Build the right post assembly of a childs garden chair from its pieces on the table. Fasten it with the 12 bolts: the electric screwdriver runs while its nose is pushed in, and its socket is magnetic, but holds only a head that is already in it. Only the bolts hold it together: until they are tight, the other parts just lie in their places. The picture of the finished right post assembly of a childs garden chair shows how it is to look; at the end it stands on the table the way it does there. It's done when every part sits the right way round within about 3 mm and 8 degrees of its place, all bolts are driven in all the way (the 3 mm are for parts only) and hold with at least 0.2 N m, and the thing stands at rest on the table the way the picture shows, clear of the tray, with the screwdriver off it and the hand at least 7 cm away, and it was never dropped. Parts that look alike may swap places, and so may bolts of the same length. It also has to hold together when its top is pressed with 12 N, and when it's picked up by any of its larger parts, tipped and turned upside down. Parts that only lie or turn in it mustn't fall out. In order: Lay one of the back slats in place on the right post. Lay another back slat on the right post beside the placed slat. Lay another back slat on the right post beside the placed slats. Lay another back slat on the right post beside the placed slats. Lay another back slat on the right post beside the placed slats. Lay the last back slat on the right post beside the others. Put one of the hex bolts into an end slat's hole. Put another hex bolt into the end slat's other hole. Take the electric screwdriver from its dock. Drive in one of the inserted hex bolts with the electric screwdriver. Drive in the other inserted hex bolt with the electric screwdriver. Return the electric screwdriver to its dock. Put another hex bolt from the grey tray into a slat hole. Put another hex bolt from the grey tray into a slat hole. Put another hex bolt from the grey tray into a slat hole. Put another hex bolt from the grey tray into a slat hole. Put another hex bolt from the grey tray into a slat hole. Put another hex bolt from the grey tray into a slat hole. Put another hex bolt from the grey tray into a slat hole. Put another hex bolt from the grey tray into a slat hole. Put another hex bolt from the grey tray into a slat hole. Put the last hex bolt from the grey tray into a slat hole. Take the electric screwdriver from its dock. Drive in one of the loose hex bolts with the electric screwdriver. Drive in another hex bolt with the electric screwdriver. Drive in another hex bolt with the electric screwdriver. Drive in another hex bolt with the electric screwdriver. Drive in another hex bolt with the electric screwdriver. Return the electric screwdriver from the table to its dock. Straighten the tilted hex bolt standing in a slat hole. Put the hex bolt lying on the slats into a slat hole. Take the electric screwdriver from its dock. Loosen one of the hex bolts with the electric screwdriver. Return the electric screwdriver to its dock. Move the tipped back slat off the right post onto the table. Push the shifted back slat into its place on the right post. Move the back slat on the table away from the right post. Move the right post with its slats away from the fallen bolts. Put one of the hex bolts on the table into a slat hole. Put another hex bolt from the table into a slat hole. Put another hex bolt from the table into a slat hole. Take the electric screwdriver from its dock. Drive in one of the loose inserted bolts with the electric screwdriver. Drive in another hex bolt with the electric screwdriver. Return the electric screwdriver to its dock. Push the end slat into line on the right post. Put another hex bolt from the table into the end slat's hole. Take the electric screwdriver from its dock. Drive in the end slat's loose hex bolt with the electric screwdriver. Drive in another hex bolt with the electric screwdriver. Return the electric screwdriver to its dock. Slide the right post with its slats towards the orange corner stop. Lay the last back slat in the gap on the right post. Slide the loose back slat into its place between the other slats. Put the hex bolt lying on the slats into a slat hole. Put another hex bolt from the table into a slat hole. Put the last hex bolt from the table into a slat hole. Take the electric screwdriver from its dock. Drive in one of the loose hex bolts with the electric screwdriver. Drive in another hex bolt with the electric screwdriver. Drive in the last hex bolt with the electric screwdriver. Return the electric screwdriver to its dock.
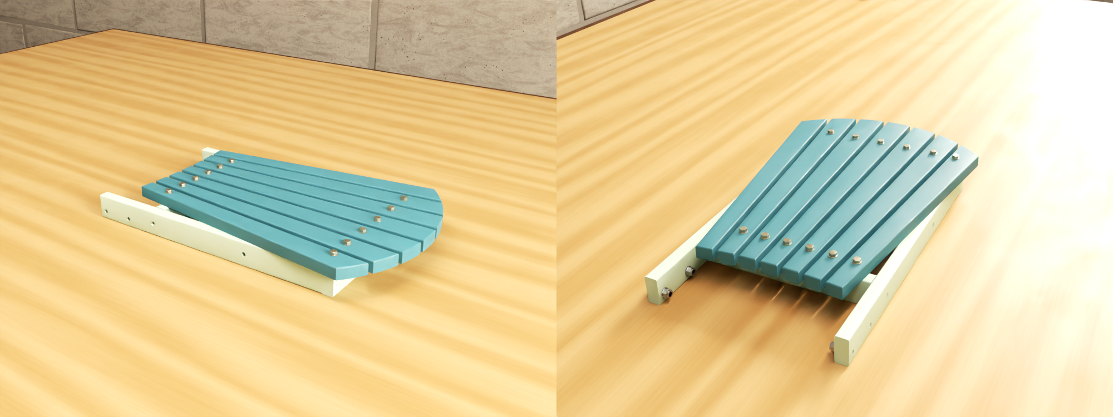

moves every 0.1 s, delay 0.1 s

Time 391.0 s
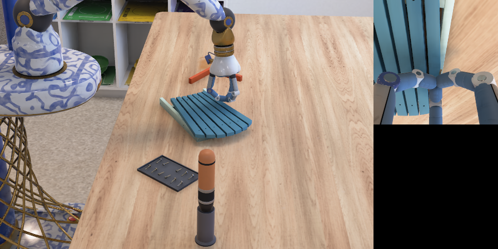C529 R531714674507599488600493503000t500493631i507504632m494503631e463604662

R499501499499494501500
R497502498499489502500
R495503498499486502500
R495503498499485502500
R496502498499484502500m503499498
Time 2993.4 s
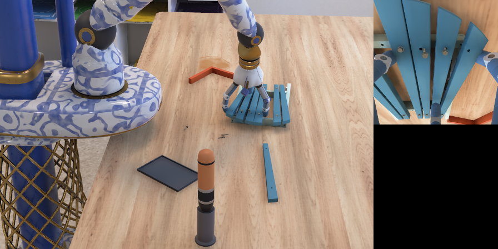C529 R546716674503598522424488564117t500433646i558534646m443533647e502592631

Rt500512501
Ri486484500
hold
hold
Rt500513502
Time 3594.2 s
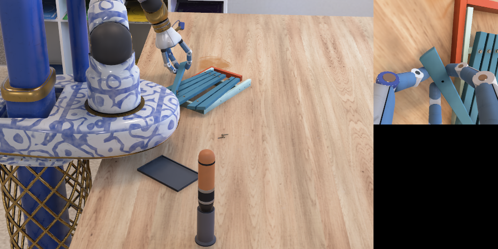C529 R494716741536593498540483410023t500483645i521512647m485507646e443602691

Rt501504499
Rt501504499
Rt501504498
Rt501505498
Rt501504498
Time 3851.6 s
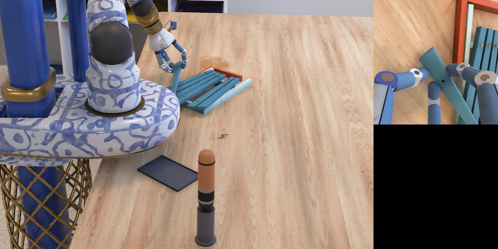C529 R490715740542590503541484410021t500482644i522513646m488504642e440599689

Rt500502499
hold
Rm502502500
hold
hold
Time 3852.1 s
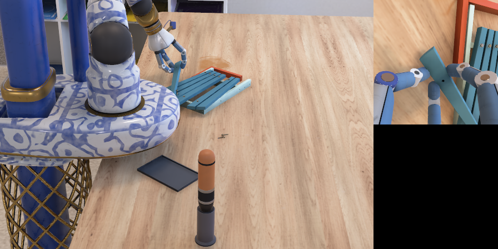C529 R490715740542590503542484411021t500482644i522513647m488504642e439599688

hold
hold
hold
hold
hold
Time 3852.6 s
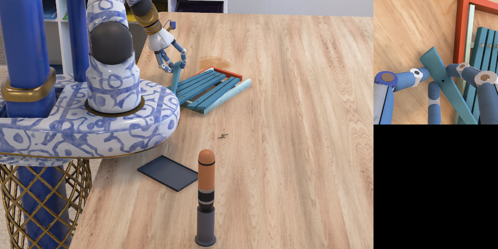C529 R490715740542590504542484411022t500482644i522513647m487504642e439599688

hold
Ri487492494
hold
hold
hold
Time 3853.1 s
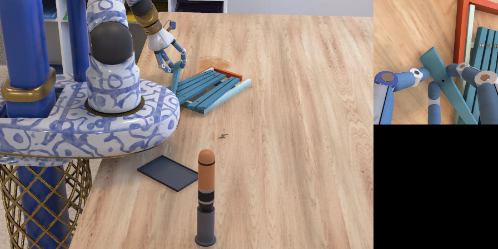C529 R490715740542590504542484411022t500482644i522513646m487504642e439599688

hold
hold
hold
hold
hold
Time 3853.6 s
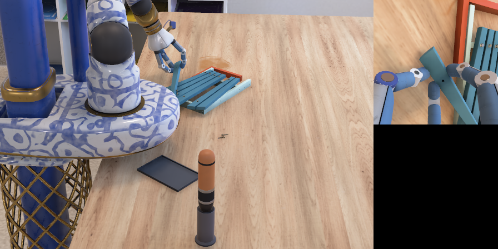C529 R489715740542590504542484411022t500482644i522513646m487504642e439599688

hold
hold
hold
Rm503501499
Ri486492494
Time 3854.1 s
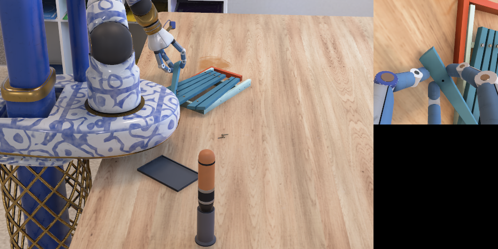C529 R489715740542591504542484411022t500482644i522513646m487504642e439599688

hold
hold
hold
hold
hold
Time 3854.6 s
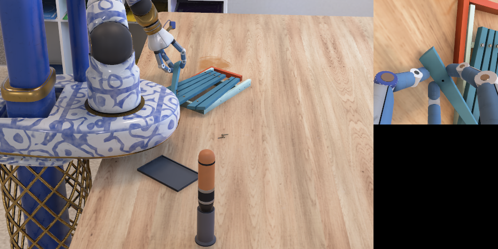C529 R489715740542591504542484411022t500482644i522513646m488504642e439599688

hold
hold
hold
hold
hold
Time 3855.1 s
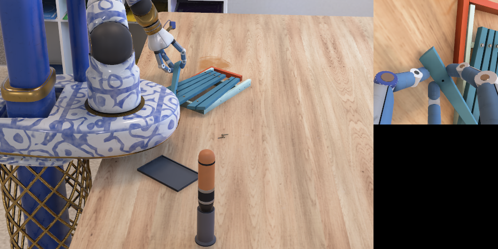C529 R489715740542590504542484411022t500482644i522513646m488504642e439599688

hold
hold
hold
Rt500503499
hold
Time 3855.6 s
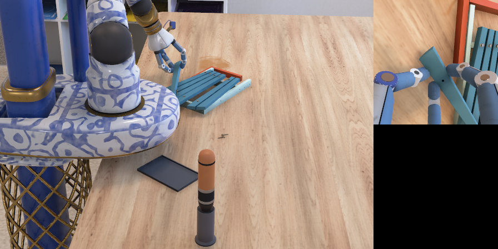C529 R489715740542590504542484411022t500482644i522513646m488504642e439599688

hold
hold
Rt500502499i487492494m503502499
Rm502502499
hold
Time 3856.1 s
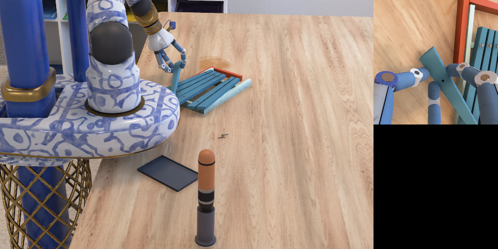C529 R490715740542590504542484411022t500482644i522513646m488504642e439599688

hold
Rm503501499
Rt500503499i486492494m504501499
Rt500503498i485492493
hold
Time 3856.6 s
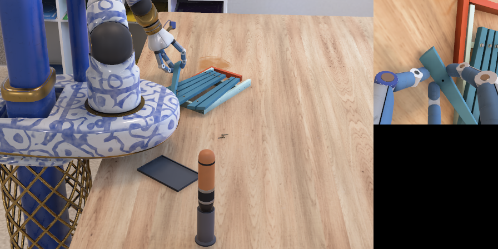C529 R490715740542590504542484411022t500482644i522513646m487504642e439599688

Ri486492494
Rt500504499i486492494m505500499
Rt500505499i484491493m506499498
Rm507499497
Ri486492494m505500498
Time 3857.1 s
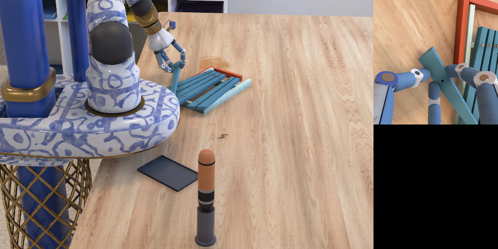C529 R489715740542590504542484411019t500483644i520512646m488504642e439599688

Rt500502499i488493495m502501499
Rt500499500i491495497m500503501
Rt500498501i493496498m498504502
Rt500497501i494497498m497504502
Ri494497498m497504502
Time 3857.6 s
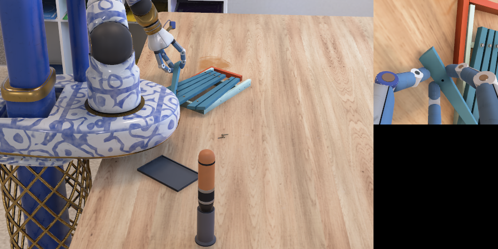C529 R489715740542590504542484411022t500482644i521512647m487506643e439599688

Rt500498501i495497498
Ri494497498
Rt500501500i492495497m502500499
hold
Rt500502499m503500499
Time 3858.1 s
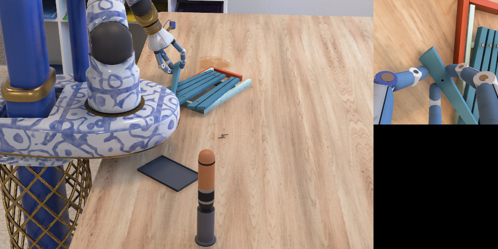C529 R489715740542591504542484411025t500480645i521512647m484508645e439599688

Rt500501500i494496498m501500500
Ri495497498
Rt500499501m499501501
Ri496498499
Rt500498500i497499499m498502501
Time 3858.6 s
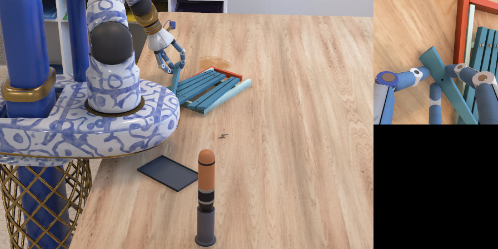C529 R489715740542591504542484411023t500481646i520511646m485508645e439599688

Ri498499499e506498500
Rm498502501e511497499
Re512497499
R499500499500500499500t500502500i495497498m502499499
R498499500500499498500t500504499i492496497m505497498
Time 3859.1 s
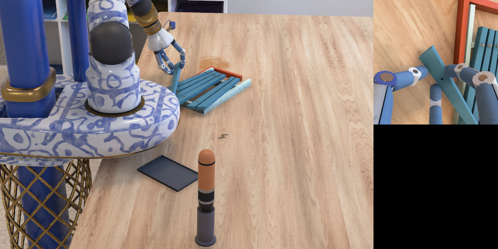C529 R489715740543590504542484411027t500479646i520511646m482510646e442598688

R497499500500499498500
R497499500500499499500t500502499i494497498m503499499
R497500500t500499500i496497498m500501500
R497500500500498500500i496498499m499502501
Rt500498501i497498499m498502501
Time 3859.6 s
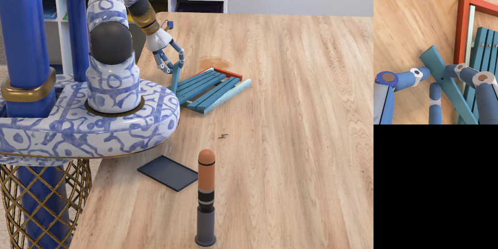C529 R488715740544589504543483412023t500481645i520511647m485508645e441598688

hold
Rt500498501i498499499m497502501
Rt500498501
R500500500
Ri496498499
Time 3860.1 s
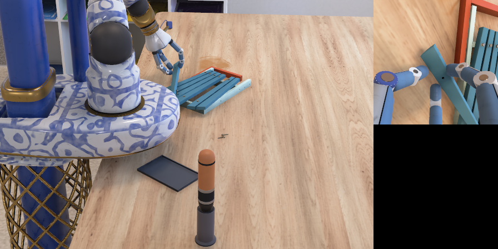C529 R488715740544589505545483412029t500478646i522512647m482510646e440598688

hold
Ri495497499
Ri494497498
Ri494497498
hold
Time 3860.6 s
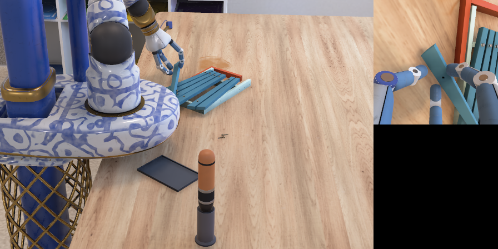C529 R488715740544589505545483412030t500478647i522513647m481511646e440598688

Ri494497498
hold
Ri493496498
hold
Ri493496497
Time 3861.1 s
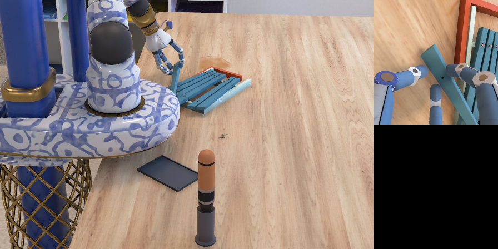C529 R488715740544589505545483412029t500478647i521512647m481511646e440598688

Ri493496497
hold
Ri493496497
hold
hold
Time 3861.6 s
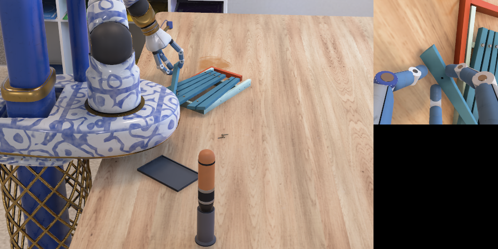C529 R488715740544589505545483412028t500478647i520511647m481511646e440598688

hold
hold
hold
Ri495497498
hold
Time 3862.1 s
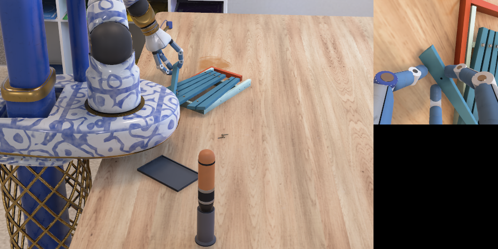C529 R488715740544589505545483412028t500478647i519511646m481511646e440598688

hold
hold
hold
Ri496498498
hold
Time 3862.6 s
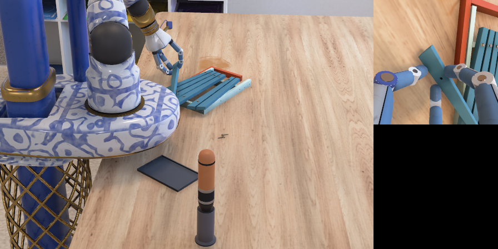C529 R488715740544589505545483412028t500478647i519511646m481511646e440598688

Ri496498499
hold
hold
hold
hold
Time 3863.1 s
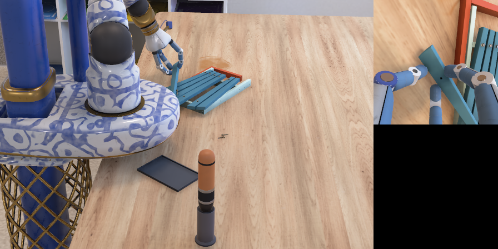C529 R488715740544589505545483412028t500477647i519511647m481511646e440598688

hold
hold
Ri497499498
Rt500501499
Rm500501500
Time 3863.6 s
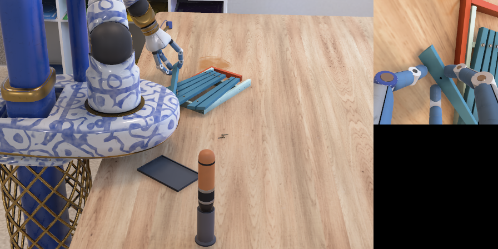C529 R488715740544589505545483412028t500477647i519511647m481511646e440598688

Ri497499499
hold
hold
Rt500500501
hold
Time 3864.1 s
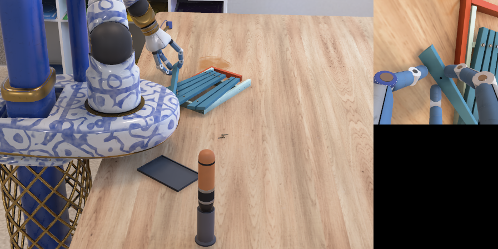C529 R488715740544589505545483412028t500478646i519511646m481511647e440598688

hold
Ri497499500
hold
Rt500499500
Ri499500500
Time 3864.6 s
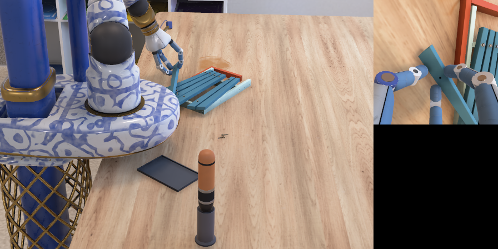C529 R488715740544589505545483412027t500478647i518511646m481511647e440598688

Ri502501500
hold
hold
hold
hold
hold
